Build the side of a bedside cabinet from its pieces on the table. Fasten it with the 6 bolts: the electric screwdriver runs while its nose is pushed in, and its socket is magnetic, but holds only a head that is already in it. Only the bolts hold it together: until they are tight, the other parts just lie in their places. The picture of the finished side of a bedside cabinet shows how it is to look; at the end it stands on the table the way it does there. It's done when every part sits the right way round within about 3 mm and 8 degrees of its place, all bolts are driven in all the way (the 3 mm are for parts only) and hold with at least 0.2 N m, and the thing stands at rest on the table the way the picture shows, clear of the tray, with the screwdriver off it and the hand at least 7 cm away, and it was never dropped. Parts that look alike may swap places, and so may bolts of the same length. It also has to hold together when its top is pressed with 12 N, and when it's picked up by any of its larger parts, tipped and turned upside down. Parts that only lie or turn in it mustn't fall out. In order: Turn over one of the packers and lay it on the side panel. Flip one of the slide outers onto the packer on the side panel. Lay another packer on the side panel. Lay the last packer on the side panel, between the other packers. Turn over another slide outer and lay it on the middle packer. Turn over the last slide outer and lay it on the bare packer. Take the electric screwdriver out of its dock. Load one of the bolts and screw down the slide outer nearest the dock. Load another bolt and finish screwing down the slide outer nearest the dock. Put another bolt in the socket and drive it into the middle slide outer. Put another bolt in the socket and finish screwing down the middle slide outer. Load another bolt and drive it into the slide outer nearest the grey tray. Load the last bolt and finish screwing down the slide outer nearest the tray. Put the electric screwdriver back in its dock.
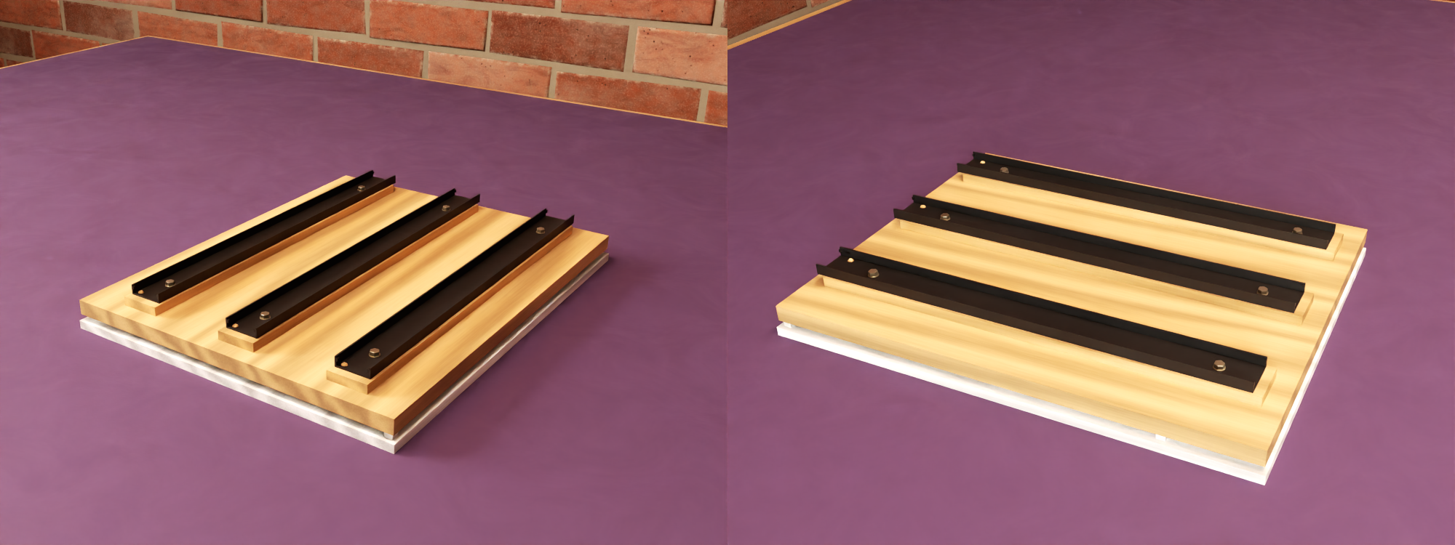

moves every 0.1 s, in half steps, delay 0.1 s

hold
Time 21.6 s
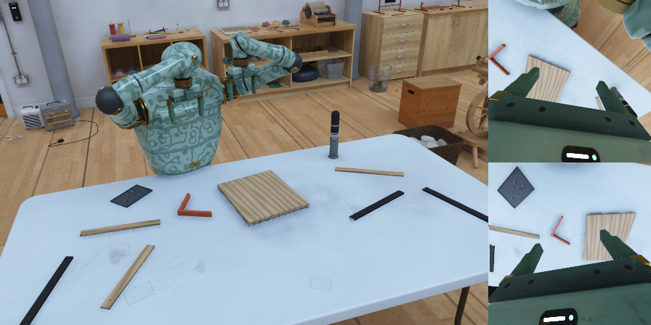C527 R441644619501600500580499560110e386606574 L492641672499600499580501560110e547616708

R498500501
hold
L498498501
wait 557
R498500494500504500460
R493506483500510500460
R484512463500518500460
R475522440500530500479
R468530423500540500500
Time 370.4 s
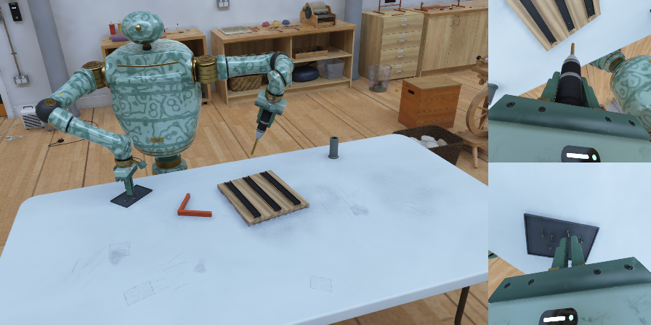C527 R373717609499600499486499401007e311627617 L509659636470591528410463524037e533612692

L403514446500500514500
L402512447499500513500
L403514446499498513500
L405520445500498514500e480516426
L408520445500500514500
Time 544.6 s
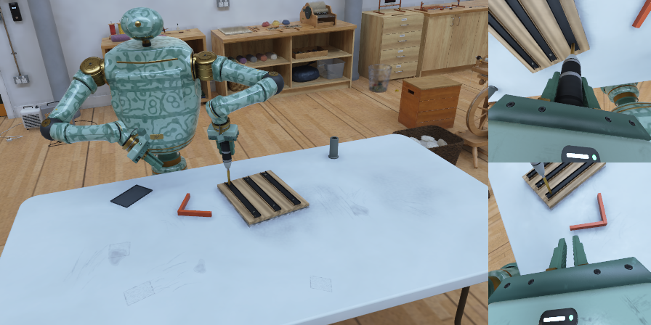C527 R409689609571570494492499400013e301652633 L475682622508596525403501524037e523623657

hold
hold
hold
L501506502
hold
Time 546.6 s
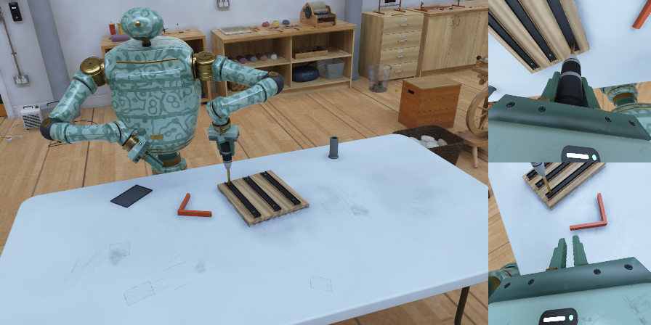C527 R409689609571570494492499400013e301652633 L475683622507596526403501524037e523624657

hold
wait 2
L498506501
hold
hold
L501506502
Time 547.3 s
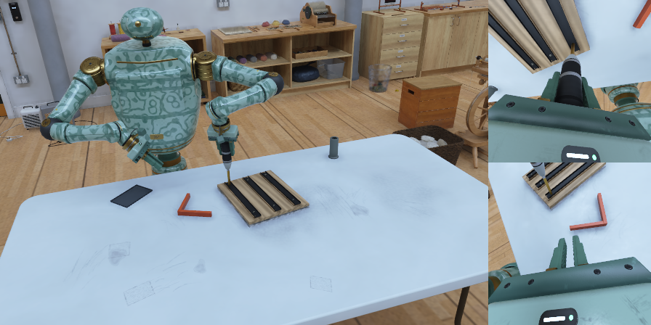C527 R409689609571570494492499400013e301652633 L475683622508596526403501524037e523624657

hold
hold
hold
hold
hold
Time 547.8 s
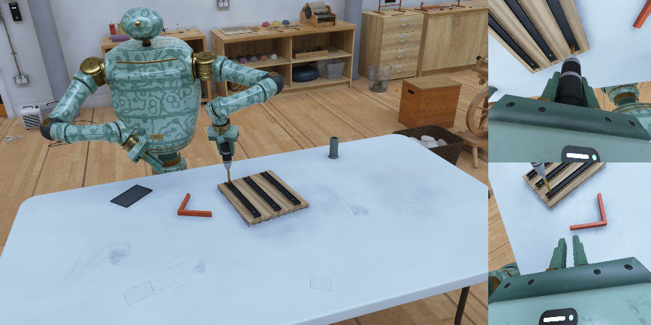C527 R409689609571570494492499400013e301652633 L475683622508596526403501524037e523624657

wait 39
L501504502
L500496503
L500484503
L503470505
L514456510
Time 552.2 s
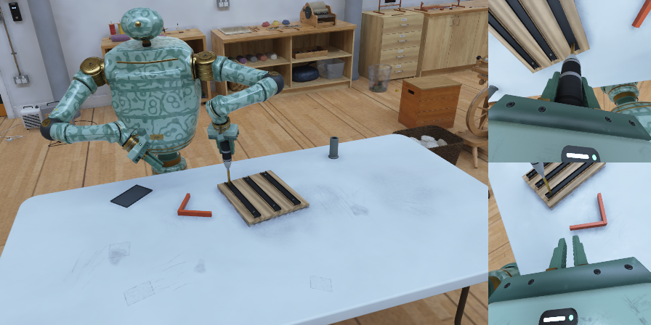C527 R409689609571570494492499400013e301652633 L475681622507596526403501524037e523623657

L534452520
L555454533
L573462542
L584468546
L588470548
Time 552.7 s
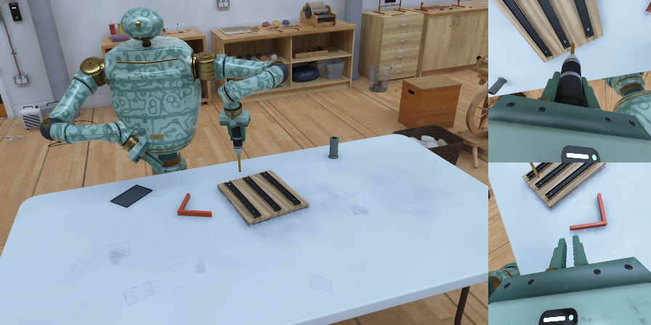C527 R409689609571570494492499400013e301652633 L489670630507596526403501524037e529616669

L590472549
L590472549
L590474549
L592476551
L594478554
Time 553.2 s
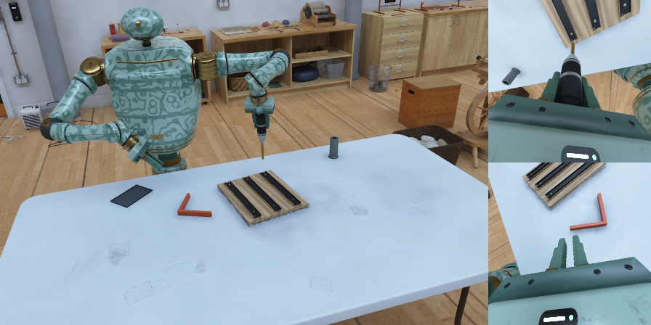C527 R409689609571570494492499400013e301652633 L513663643507596526403501524037e533609694

L594480554e489484571
L594484551
L595486548
L594486551
L594486551
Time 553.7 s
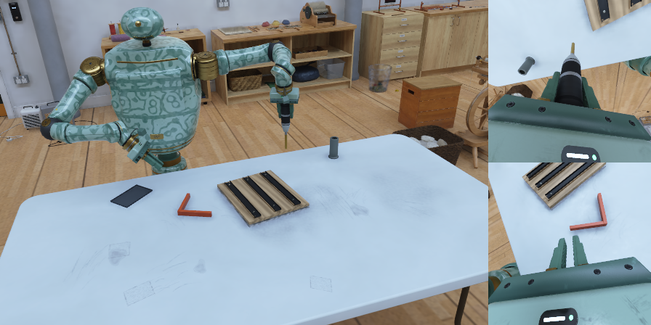C527 R409689609571570494492499400013e301652633 L539659657507596526403501524037e530604713

L596488553e488488528
L595488555
L594488554
L592490555
L592494555502500499500e502500499
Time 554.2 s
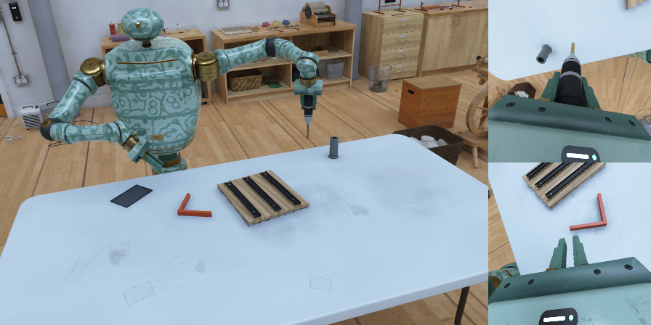C527 R409689609571570494492499400013e301652633 L564657671507596526403500524037e527599720

L592496555
L591498553
L586500552
L577500546
L556500534
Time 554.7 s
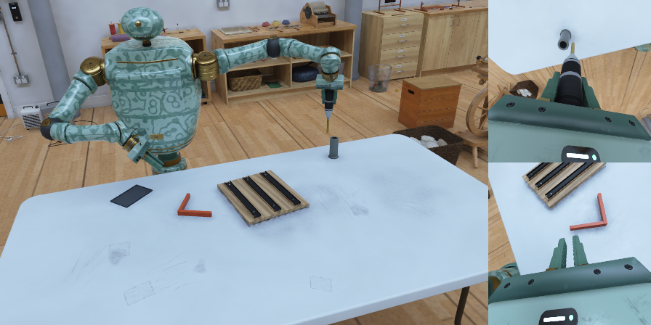C527 R409689609571570494492499400013e301652633 L587657686506596527403500524037e528599717

L537498521
L517496510
hold
hold
hold
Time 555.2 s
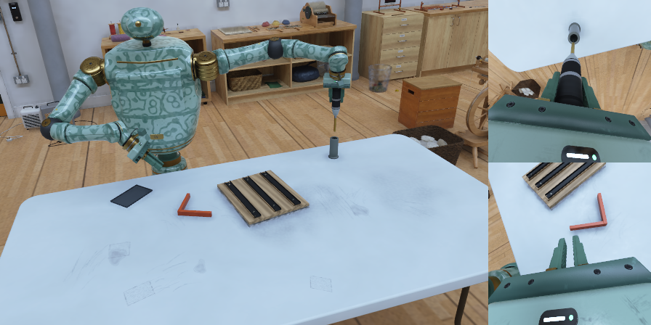C527 R409689609571570494492499400013e301652633 L594657690507596527403500524037e529600713

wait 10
L500500500
L499506498
L498518497e501516502
L498530497497500500500
L498544497
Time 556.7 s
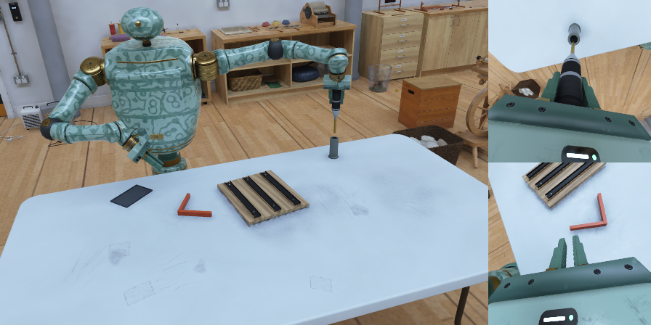C527 R409689609571570494492499400013e301652633 L594659689507596527403500524037e530602713

L497556500
L497564500
L498564501
L500552500
L500540500
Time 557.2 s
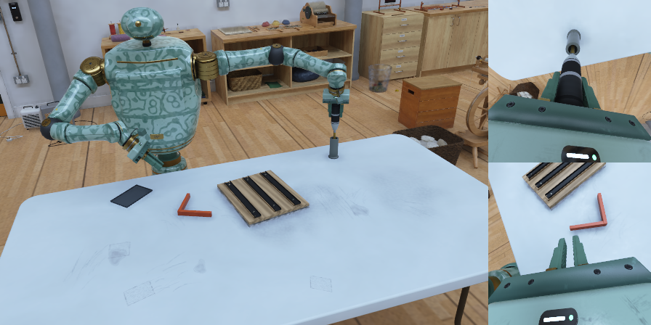C527 R409689609571570494492499400013e301652633 L594676689507596526403501524037e531608712

L498524501e501516494
Re500504500 L498512501
L499502498e500506500
Re501494504
hold
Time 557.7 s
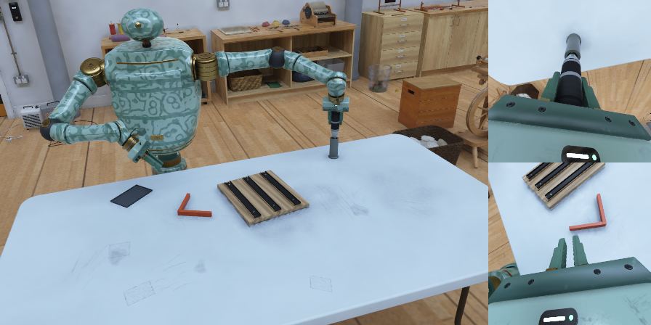C527 R409688609571570493492499400013e301652633 L594683688507596526403501524037e531610710

hold
hold
hold
L498496501
hold
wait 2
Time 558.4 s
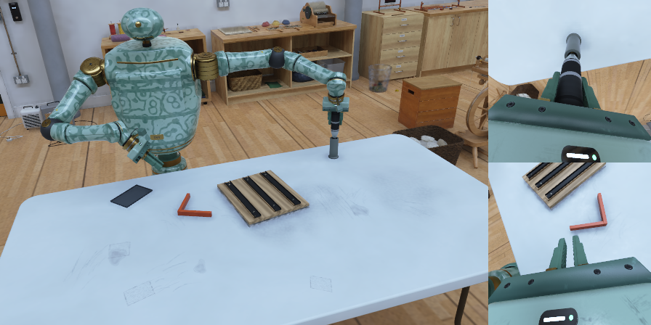C527 R409689609571570494492499400013e301652633 L594683689507596526403501524037e531610710

L498498501
L498502501
L498506501
L500508500
L500506500
L498506501
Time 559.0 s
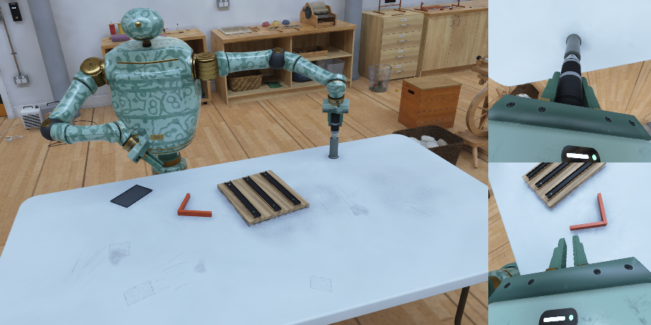C527 R409689609571570494492499400013e301652633 L594685689507596526403501524037e531611710

L500508503
L500508500
L500506500
L499502498500500500500
L500498500
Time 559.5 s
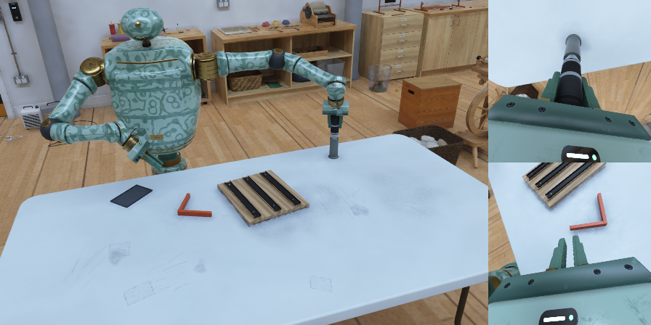C527 R409689609571570494492499400013e301652633 L594687689507596526403501524037e531612709

hold
hold
hold
hold
hold
hold
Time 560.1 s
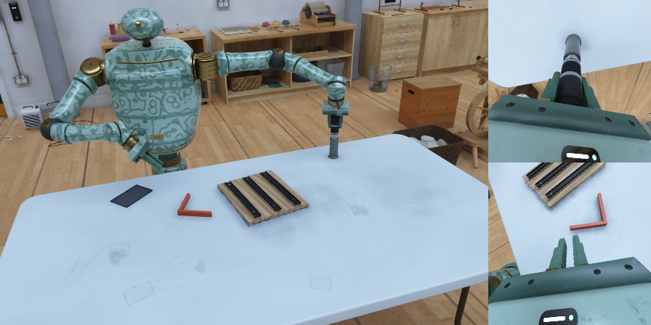C527 R409689609571570494492499400013e301652633 L594687689507596527403500524037e531611709

L499498498
hold
L499502498500500500527
hold
L499502498
hold
L498496501
L498488501
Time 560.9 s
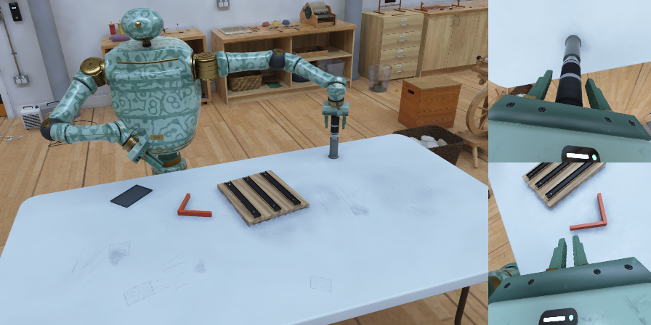C527 R409689609571570494492499400013e301652633 L594688689507596527403500524064e531612708

L501476502
L500454503
L498434501
L497418502
L497414502
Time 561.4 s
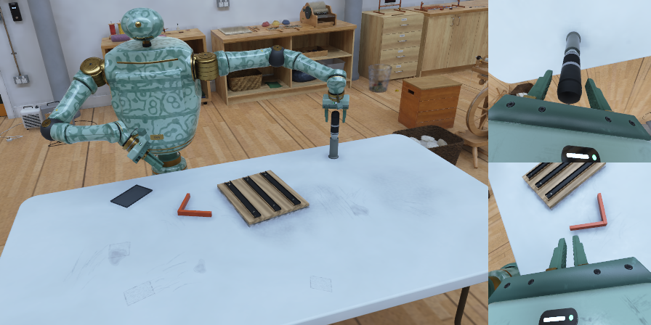C527 R409689609571570494492499400013e301652633 L594678689507596526403501524064e531608711

L498432501e496480508
L500456500
L500480500
hold
L500498503
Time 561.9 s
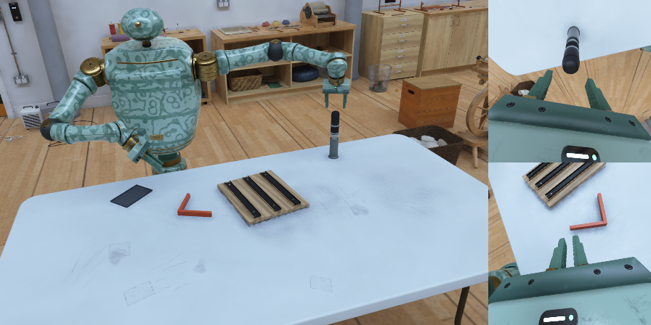C527 R409689609571570494492499400013e301652633 L594663689507596526403501524064e530603713

hold
hold
L500500500
hold
hold
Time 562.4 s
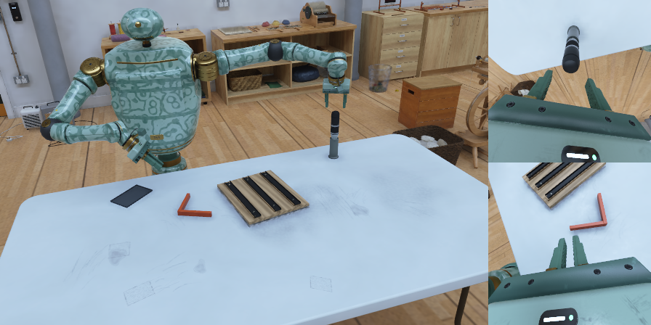C527 R409689609571570494492499400013e301652633 L594663689507596527403500524064e530603713

hold
hold
hold
hold
hold
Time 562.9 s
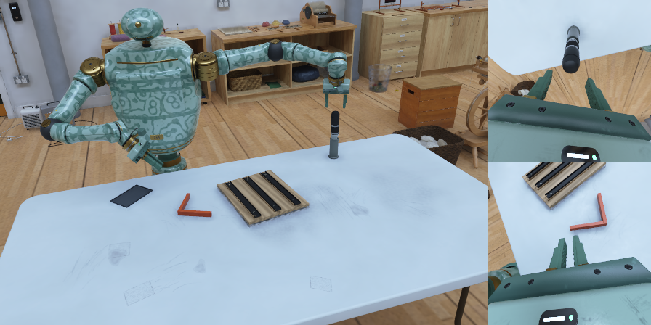C527 R409689609571570494492499400013e301652633 L594663689507596527403500524064e530603713

done
